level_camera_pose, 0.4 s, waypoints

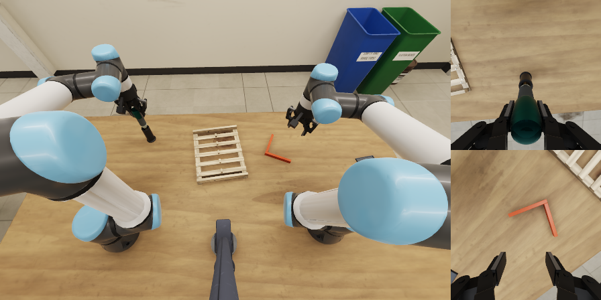R 320 670 539, 0 100 0, -73 0 69, 63. L -401 647 609, 0 100 0, -100 0 6, 37. Camera 850, 0 85 53, 100 0 0
R580668385500600500427500569063 L400662402500600500400500506037

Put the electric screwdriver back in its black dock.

L400662402500600500400500506027
